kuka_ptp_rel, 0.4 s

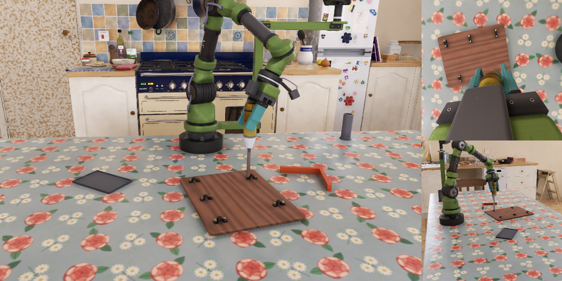R joints -30 13 3 108 -51 85 97, 338 106 182, 10 -44 -89, -98 -22 0, 41. Camera 1259 -83 433, -95 9 -31, 9 100 1

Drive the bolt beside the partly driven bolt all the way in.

PTP_REL {A1 -0.01, A2 0.49, A3 0.03, A4 0.21, A5 0.15, A6 -0.76, A7 0.66}
GRIP(31.2)
